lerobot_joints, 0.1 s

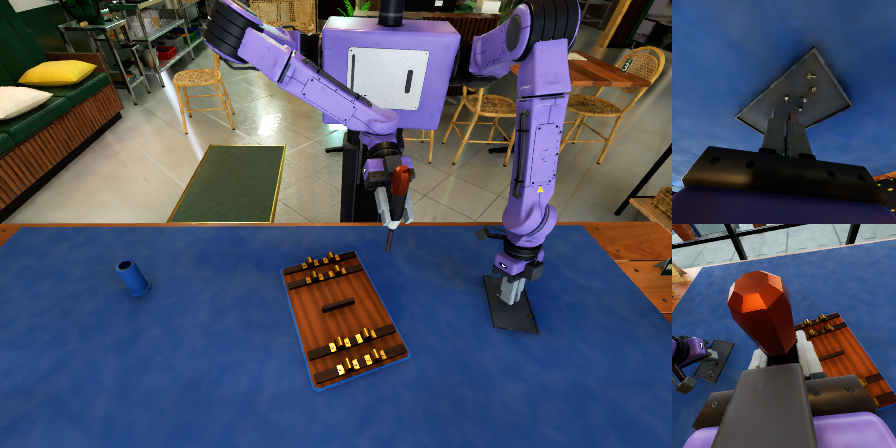R joints 114 17 59 121 10 79 -89, 514 31 229, 83 22 -51, 26 -97 0, 35. L joints 121 -2 -9 99 8 -11 28, 533 323 32, 22 14 -97, -53 85 0, 9. Torso joints 746. Base. Camera 989 -58 634, -74 -5 -68, -9 100 2
{"right_j1.pos": 114.4, "right_j2.pos": 16.9, "right_j3.pos": 58.9, "right_j4.pos": 121.0, "right_j5.pos": 10.3, "right_j6.pos": 78.9, "right_j7.pos": -88.8, "right_grip.pos": 37, "left_j1.pos": 121.4, "left_j2.pos": -1.6, "left_j3.pos": -8.7, "left_j4.pos": 99.0, "left_j5.pos": 7.6, "left_j6.pos": -10.9, "left_j7.pos": 27.6, "left_grip.pos": 10, "t1.pos": 745.8, "forward.pos": 0.0, "left.pos": 0.0, "turn_left.pos": 0.0}

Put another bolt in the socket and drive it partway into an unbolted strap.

{"right_j1.pos": 114.5, "right_j2.pos": 16.9, "right_j3.pos": 58.9, "right_j4.pos": 121.1, "right_j5.pos": 10.3, "right_j6.pos": 79.0, "right_j7.pos": -88.8, "right_grip.pos": 28, "left_j1.pos": 121.2, "left_j2.pos": -2.0, "left_j3.pos": -8.9, "left_j4.pos": 98.8, "left_j5.pos": 8.3, "left_j6.pos": -11.2, "left_j7.pos": 28.5, "left_grip.pos": 10, "t1.pos": 745.9, "forward.pos": 0.0, "left.pos": 0.0, "turn_left.pos": 0.0}
